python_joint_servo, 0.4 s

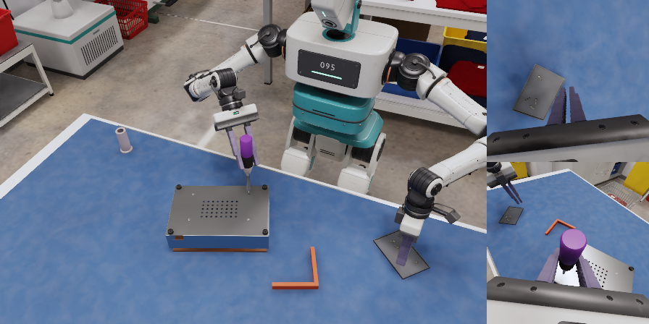R joints 54 41 -36 120 69 -82 10, 507 -94 239, 46 53 -71, 76 -65 0, 36. L joints 64 66 -66 100 -109 82 120, 508 388 77, 23 4 -97, 97 -3 23, 9. Torso joints 314. Base. Camera 1268 360 1111, -61 -38 -70, -49 87 -5
right.servo_j([0.944, 0.724, -0.631, 2.090, 1.201, -1.428, 0.175])
right.gripper.move(0.036)
left.servo_j([1.125, 1.150, -1.159, 1.737, -1.902, 1.426, 2.102])
left.gripper.move(0.009)
torso.move(0.314)
base.move(0.000, 0.000, 0.000)

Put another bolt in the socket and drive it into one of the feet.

right.servo_j([0.945, 0.725, -0.629, 2.092, 1.202, -1.430, 0.177])
right.gripper.move(0.000)
left.servo_j([1.062, 1.205, -1.138, 1.634, -1.715, 1.496, 2.285])
